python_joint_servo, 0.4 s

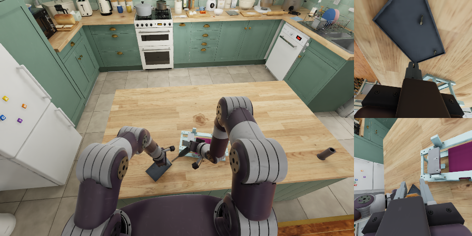R joints 3 33 51 103 -33 -57 41, 455 -109 205, 65 42 -64, 0 -83 -56, 35. L joints -15 54 60 49 61 22 47, 421 17 45, 0 -35 -94, 100 0 0, 2. Torso joints 843. Base. Camera 21 -7 955, 64 -6 -76, -9 -100 0
right.servo_j([0.056, 0.580, 0.887, 1.803, -0.581, -0.992, 0.710])
right.gripper.move(0.035)
left.servo_j([-0.256, 0.939, 1.044, 0.864, 1.057, 0.391, 0.819])
left.gripper.move(0.002)
torso.move(0.843)
base.move(0.000, 0.000, 0.000)

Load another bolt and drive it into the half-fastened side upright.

right.servo_j([0.045, 0.597, 0.895, 1.791, -0.569, -1.003, 0.708])
right.gripper.move(0.026)
left.servo_j([-0.256, 0.940, 1.043, 0.865, 1.056, 0.390, 0.821])
left.gripper.move(0.000)
